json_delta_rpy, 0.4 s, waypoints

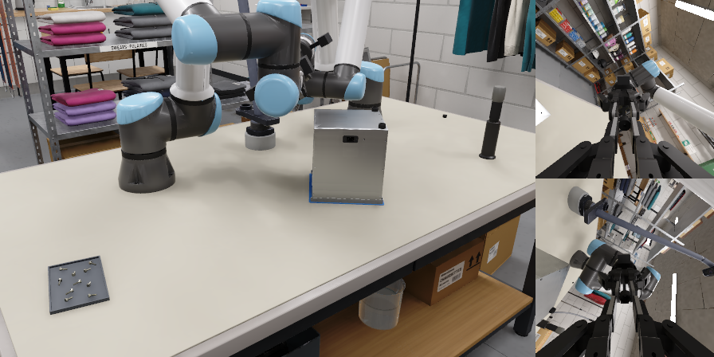R 364 -169 327, -71 70 1, -34 -36 87, 23. L 322 -131 327, 71 -71 0, -36 -35 87, 16. Camera 1220 -866 521, -74 54 -39, 59 81 0

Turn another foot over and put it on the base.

{"right": {"position": {"x": -3.2, "y": 2.7, "z": -1.0}, "rotation": {"roll": -0.3, "pitch": -0.3, "yaw": 0.0}}, "left": {"position": {"x": 0.0, "y": -0.1, "z": 0.1}, "rotation": {"roll": 0.1, "pitch": 0.0, "yaw": 0.1}, "grip": 0.12}}
